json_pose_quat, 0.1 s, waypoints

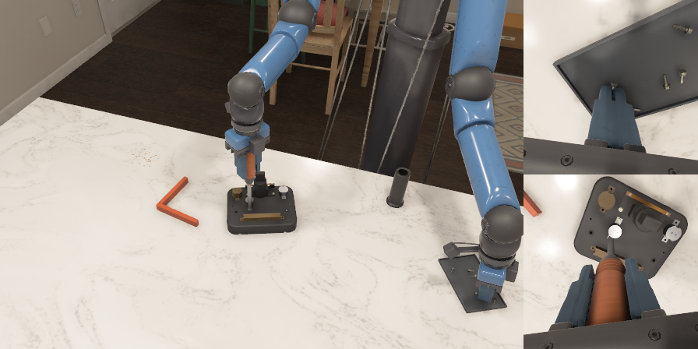R 559 15 934, 0 1 -100, -100 6 0, 32. L 322 560 777, -6 14 -99, -93 -37 0, 2. Base. Camera 1082 658 1674, -49 -55 -68, -75 66 0
{"right": {"position": [0.559, 0.015, 0.934], "rotation": [0.004, -0.687, 0.727, 0.000], "gripper": 0.032}, "left": {"position": [0.322, 0.560, 0.777], "rotation": [0.043, -0.824, 0.561, 0.064], "gripper": 0.002}, "base": [0.000, 0.000, 0.000]}

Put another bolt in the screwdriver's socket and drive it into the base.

{"right": {"position": [0.560, 0.015, 0.931], "rotation": [0.005, -0.687, 0.727, 0.002], "gripper": 0.000}, "left": {"rotation": [0.043, -0.824, 0.561, 0.062], "gripper": 0.000}, "base": [0.001, 0.000, -0.001]}
